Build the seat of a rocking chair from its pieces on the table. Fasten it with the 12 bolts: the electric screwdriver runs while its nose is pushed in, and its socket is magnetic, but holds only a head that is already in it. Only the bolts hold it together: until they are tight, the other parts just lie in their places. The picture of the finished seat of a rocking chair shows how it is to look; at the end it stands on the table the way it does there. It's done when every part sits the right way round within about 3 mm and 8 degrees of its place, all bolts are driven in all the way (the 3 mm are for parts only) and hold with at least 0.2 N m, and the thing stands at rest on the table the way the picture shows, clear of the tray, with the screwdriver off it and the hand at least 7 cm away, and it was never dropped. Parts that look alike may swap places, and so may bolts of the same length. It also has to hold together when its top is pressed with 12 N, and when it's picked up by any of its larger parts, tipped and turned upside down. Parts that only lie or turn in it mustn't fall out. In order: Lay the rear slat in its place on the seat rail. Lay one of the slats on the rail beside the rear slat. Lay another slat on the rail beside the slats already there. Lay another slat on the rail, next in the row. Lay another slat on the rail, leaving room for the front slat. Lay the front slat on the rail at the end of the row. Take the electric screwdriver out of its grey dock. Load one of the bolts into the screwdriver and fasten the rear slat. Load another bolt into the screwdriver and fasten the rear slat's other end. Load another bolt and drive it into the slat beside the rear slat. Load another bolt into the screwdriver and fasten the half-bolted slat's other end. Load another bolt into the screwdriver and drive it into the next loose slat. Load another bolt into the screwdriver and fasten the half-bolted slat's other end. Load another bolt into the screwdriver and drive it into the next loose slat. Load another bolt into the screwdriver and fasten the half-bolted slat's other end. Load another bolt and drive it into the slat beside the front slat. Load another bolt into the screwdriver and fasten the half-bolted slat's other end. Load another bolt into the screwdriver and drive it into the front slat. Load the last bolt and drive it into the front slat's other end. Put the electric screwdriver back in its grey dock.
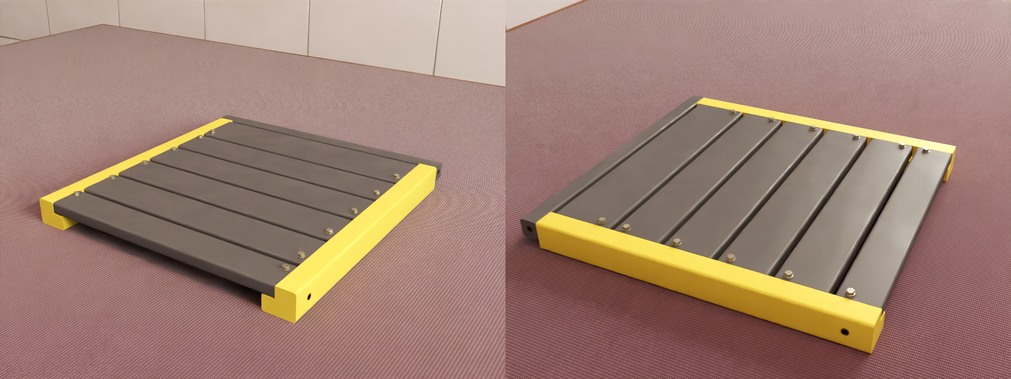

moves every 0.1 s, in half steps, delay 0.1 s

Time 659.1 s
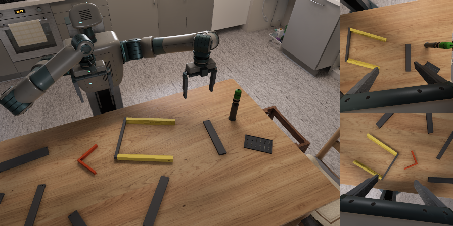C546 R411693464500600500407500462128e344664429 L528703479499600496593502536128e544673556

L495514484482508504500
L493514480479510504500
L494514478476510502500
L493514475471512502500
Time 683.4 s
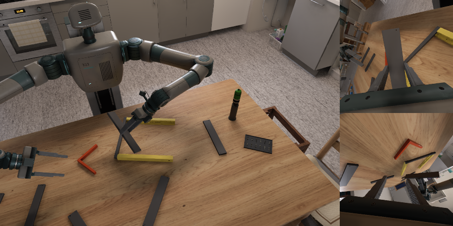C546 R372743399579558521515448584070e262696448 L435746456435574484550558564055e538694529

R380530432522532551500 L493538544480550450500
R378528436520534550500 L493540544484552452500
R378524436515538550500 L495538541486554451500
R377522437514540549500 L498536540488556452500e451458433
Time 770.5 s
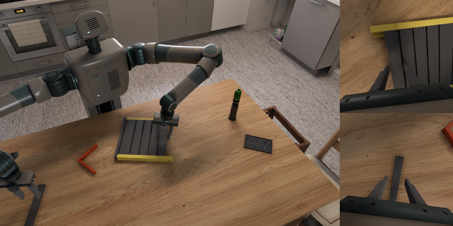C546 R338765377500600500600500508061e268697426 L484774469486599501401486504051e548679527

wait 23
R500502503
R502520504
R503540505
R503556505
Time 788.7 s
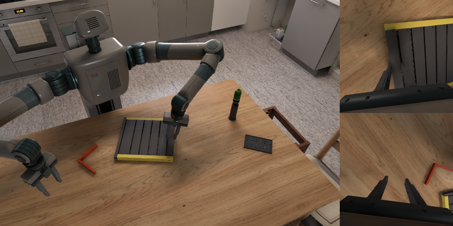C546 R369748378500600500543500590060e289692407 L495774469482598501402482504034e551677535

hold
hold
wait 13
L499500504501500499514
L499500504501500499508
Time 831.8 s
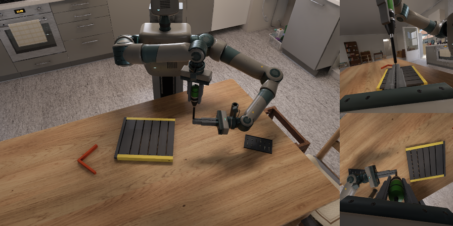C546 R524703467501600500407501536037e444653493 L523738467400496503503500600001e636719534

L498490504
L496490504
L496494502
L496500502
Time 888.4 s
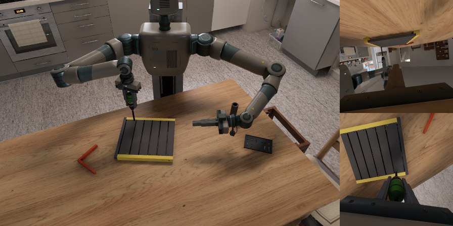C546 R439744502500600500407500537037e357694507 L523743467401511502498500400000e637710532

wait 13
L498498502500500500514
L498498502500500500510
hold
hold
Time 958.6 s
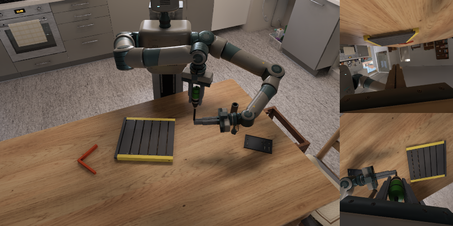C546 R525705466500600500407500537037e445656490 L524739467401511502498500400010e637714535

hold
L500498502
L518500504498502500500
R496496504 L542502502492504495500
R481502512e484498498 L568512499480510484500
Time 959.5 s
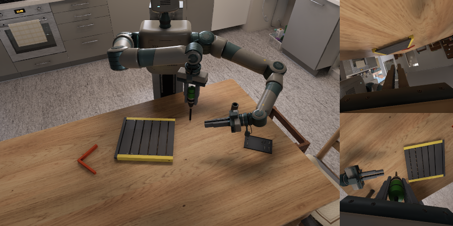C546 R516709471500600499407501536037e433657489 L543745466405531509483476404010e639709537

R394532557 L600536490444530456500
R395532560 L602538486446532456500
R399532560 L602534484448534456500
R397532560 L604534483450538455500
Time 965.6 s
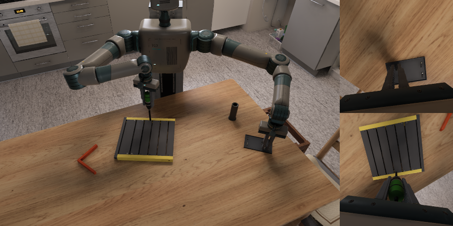C546 R464742500500600500407500536037e380688492 L621777453500600500405500531010e640699535

hold
R498504502
R498506502
hold
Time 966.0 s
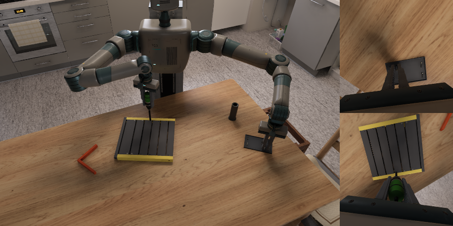C546 R464742500500600500407500536037e380688492 L622777453500600500405500531010e640699535

hold
R498506502
hold
hold
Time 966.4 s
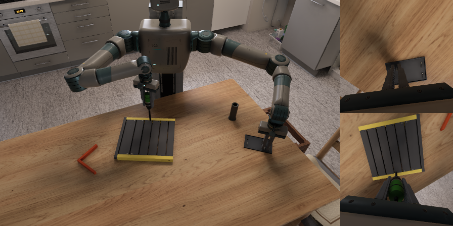C546 R464742500500600500407500537037e380689492 L621777453500600500405500531010e640699535

R498506502
hold
R498506502
R498506502
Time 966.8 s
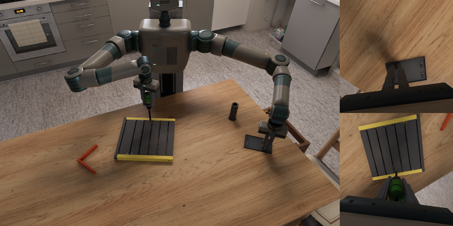C546 R464742500500600500407500536037e380689492 L621777453500600500405500531010e640699535

hold
R498506502
hold
R498508502
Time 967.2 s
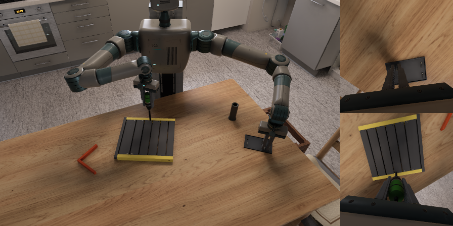C546 R464742500500600500407500536037e380689492 L621777453500600500405500531010e640699535

hold
hold
hold
hold
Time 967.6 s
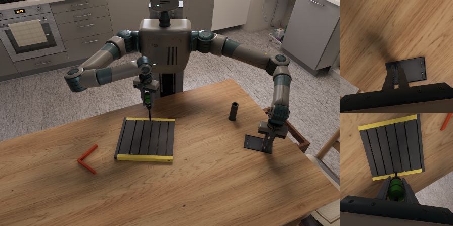C546 R464742500500600500407500536037e380689492 L621777453500600500405500531010e640699535

hold
R498506502
hold
hold
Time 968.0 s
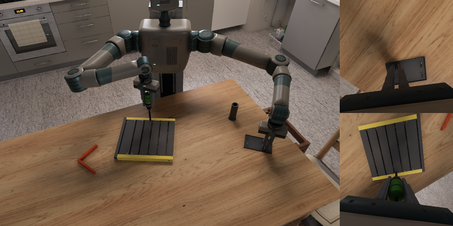C546 R464743500500600500407500536037e380689492 L621777453500600500405500531010e640699535

R498508502
hold
R498506502
hold
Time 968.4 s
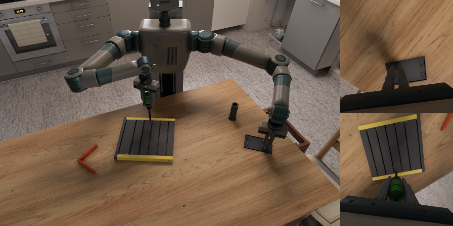C546 R464743500500600500407500536037e380689492 L621777453500600500405500531010e640699535

R498506502
hold
R498508502
hold
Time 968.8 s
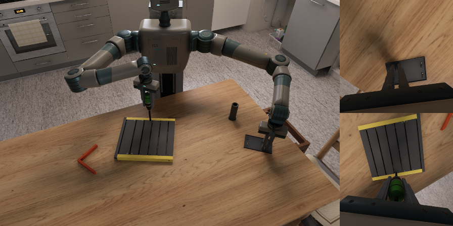C546 R464743500500600500407500536037e380689492 L621777453500600500405500531010e640699535

hold
hold
R498506502
hold
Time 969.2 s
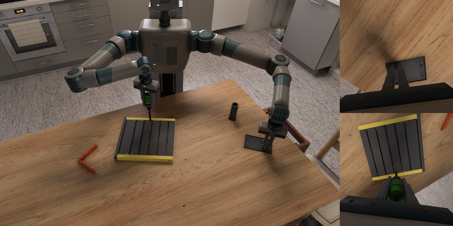C546 R464743500500600500407500536037e380689492 L621777453500600500405500531010e640699535

R498506502
hold
R498506502
hold
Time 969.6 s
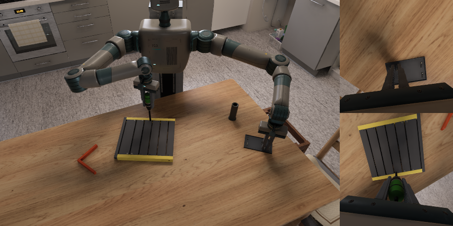C546 R464743500500600500407500536037e380689492 L621777453500600500405500531010e640699535

R498508502
hold
hold
hold
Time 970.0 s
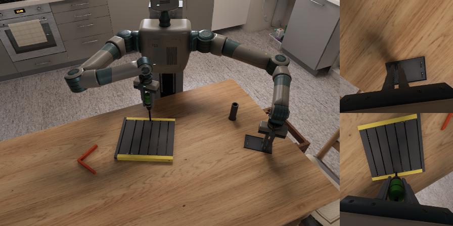C546 R464743500500600500407500536037e380689492 L621777453500600500405500531010e640699535

hold
R498506502
hold
R498506502
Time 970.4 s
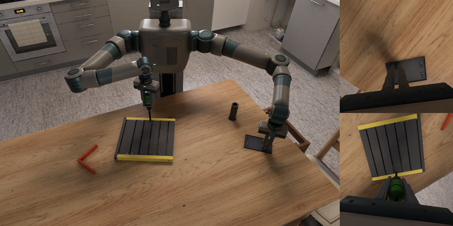C546 R464743500500600500407500536037e380690492 L621777453500600500405500531010e640699535

hold
R498506502
hold
R498506502
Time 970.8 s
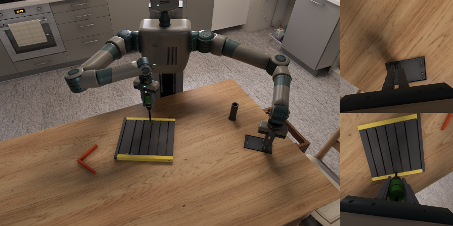C546 R464744500500600500407500536037e380690492 L621777453500600500405500531010e640699535

hold
R498508502
hold
R498506502
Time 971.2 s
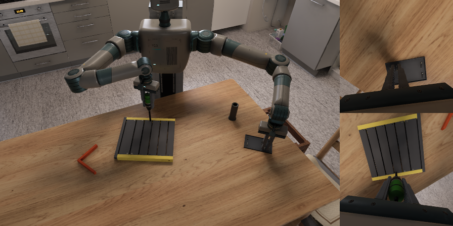C546 R464744501500600500407500536037e380690492 L621777453500600500405500531010e640699535

hold
hold
hold
hold
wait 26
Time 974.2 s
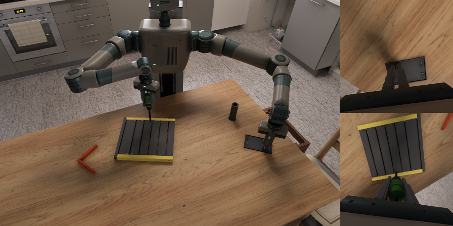C546 R464744500500600500407500536037e380690492 L621777453500600500405500531010e640699535

hold
hold
hold
hold
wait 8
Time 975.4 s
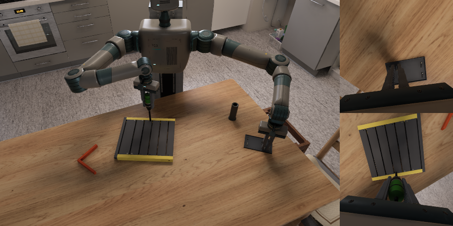C546 R464744500500600500407500536037e380690492 L621777453500600500405500531010e640699535

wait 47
L500502502500498500500
L500504502500496500500
L500508502
L500508502
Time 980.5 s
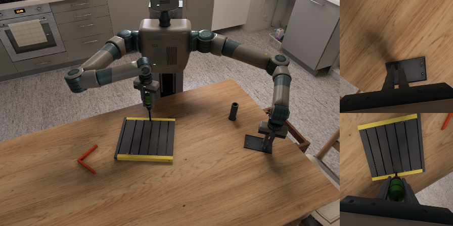C546 R464744500500600500407500536037e380690492 L622778453500600500405500530010e639700535

L500508502
L498508502
L498504502
hold
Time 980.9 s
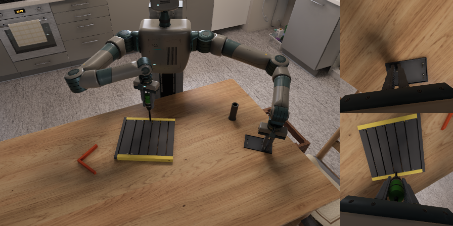C546 R464744500500600500407500536037e380690492 L622779453500600500405500530010e639700535

hold
hold
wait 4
L498498500500500500490
hold
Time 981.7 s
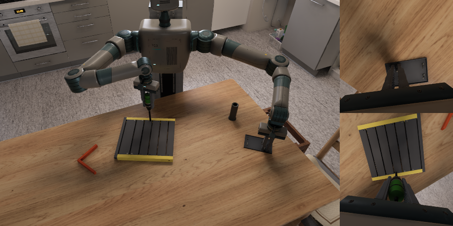C546 R464744500500600500407500536037e380690492 L622780453500600500405500530002e639700535

hold
hold
L498484502
L494462501500498500500
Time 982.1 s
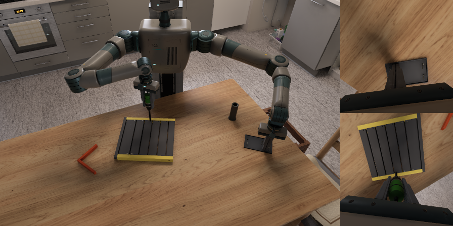C546 R464744500500600500407500536037e380690492 L622779453500600500405500530001e639700535

L474444503500486502500
L439436508501468506500
L406438512503448510500
L386446516505434515500
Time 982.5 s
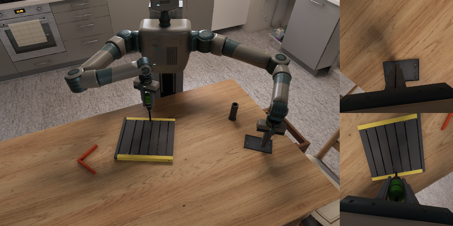C546 R464744501500600500407500536037e380690492 L613769453497600500401497514001e639698535

L375458521508430521500
L369464523511428525500
L369470523515430532500e491498487
R498508502 L369474523518432536500
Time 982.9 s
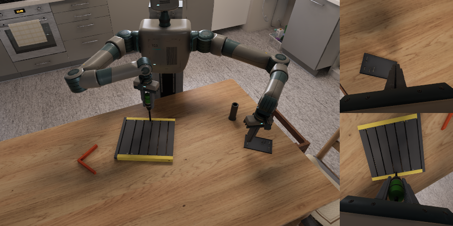C546 R464744500500600500407500536037e380690492 L591763457483599502405484472002e638697533

L375474523522436540500
L379474522524440545500
L384472518527444549500
L386472516529446551500
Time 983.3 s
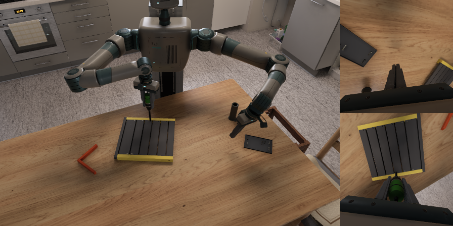C546 R464744501500600500407500536037e380689492 L571759460458591504428470437002e638699533

R498506502 L388472515533450554500
L392470515534456556500
L396470513538460558500e500530504
L400466512540464560500
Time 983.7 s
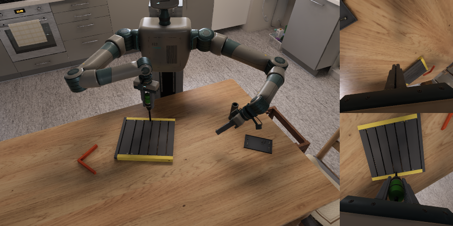C546 R464744501500600500407500536037e380689492 L552754463431572505459467415002e638703534

L404464510542468561500
L408464513542474561500
L412466515544476563500
L416464514544478563500
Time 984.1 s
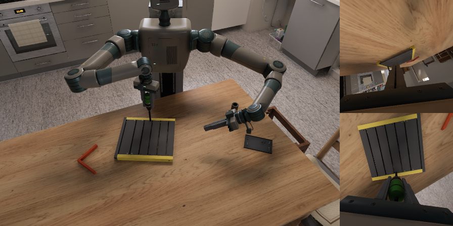C546 R464744501500600500407500536037e380689492 L535748465409542507484481403002e637711535

L429464511538482556500
L445464506530486543500
L463472504519490528500
hold
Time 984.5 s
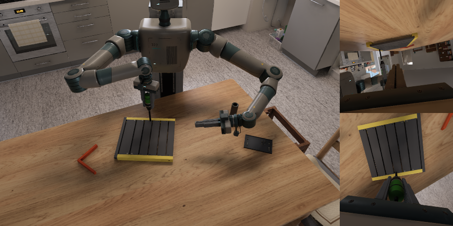C546 R464744501500600500407500536037e380689492 L525743466401514503497498400002e636719536

L492492503503498506500
hold
hold
hold
